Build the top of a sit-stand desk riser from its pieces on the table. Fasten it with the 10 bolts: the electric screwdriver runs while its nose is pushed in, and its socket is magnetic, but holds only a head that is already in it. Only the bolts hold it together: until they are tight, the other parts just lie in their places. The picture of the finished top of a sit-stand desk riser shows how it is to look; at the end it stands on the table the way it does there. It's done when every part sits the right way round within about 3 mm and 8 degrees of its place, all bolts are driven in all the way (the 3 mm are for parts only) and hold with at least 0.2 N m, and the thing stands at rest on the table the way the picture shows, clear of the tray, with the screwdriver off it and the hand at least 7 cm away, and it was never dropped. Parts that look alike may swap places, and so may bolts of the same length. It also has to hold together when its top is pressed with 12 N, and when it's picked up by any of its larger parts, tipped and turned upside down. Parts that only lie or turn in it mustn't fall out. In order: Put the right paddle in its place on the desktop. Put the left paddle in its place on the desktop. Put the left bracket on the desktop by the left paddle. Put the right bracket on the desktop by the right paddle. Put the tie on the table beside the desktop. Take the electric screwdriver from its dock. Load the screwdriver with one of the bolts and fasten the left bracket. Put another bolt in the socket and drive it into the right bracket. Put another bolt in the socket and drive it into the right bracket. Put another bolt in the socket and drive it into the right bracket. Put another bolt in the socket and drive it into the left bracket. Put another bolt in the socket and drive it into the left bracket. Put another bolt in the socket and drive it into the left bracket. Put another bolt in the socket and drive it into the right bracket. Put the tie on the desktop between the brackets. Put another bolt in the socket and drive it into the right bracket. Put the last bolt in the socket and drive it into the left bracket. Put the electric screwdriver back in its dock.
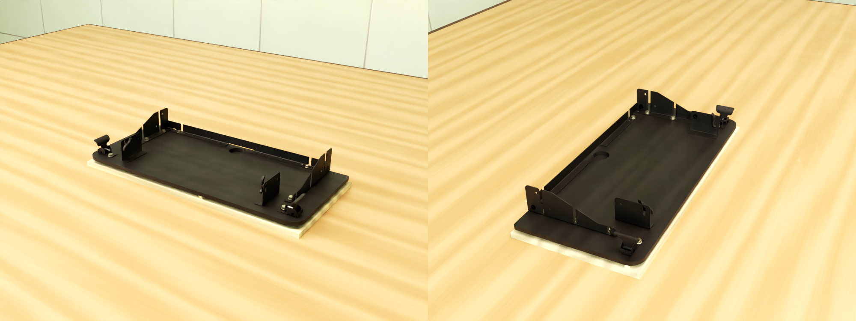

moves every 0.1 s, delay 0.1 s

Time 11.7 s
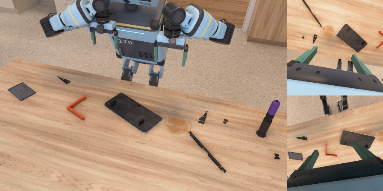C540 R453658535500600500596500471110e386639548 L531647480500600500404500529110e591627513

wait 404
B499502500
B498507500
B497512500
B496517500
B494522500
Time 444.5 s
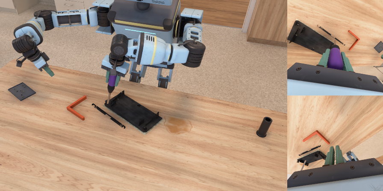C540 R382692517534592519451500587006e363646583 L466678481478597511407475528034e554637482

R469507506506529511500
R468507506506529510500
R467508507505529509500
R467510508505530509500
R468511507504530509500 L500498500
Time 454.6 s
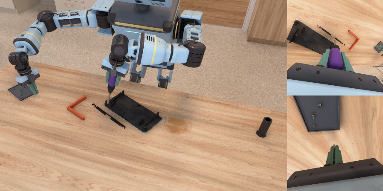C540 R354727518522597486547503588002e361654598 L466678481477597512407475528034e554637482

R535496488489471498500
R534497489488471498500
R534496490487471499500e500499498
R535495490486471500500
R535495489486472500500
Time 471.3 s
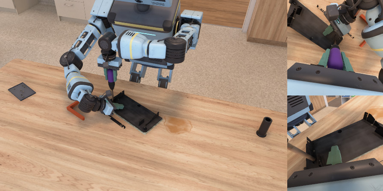C540 R475729497571553547555500416000e404688540 L461693508500600500404500529034e536636487

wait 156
L500499501
hold
L499499501
L499500501
hold
L500500500
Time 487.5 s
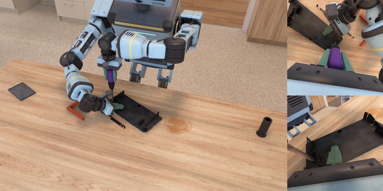C540 R475729497571553546555500416000e404688540 L461693509500600500404500529034e535636487

hold
L500500500
hold
L500500500
L500500500
hold
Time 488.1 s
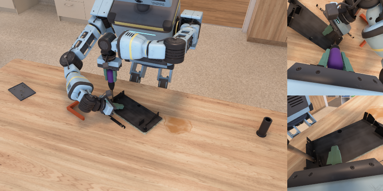C540 R475729497571553546555500416000e404688540 L461694509500600500404500529034e535636487

L501500500
hold
L500500500
L500500500
L500500500
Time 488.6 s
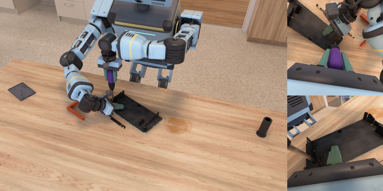C540 R475729497571553546555500416000e404688540 L461694508500600500404500529034e535636487

L500500500
L500500500
L500500500
L500500500
L500501500
hold
L500499500
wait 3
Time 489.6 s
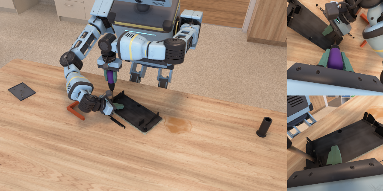C540 R475729497571553546555500416000e404688540 L461695508500600500404500529034e535637487

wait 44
L500500501
L500501500
hold
L500501499
hold
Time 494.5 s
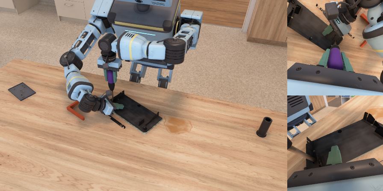C540 R475729497571553546555500416000e404688540 L461695508500600500404500529034e535637487

L501501499
L501501500
L501501501
L500501502
hold
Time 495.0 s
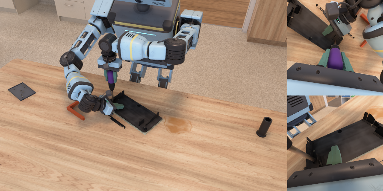C540 R475729497571553546555500416000e404688540 L461695508499600500404499529034e536637487

L499501501
L499500500
L499500500
hold
L500500500
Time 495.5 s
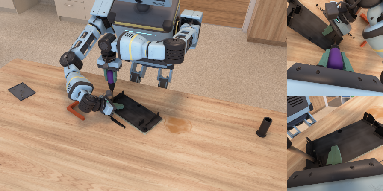C540 R475729497571553546555500416000e404688540 L461695509500600500404500529034e535637487

L500501500
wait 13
L499500500
L499500499
hold
L501501499
hold
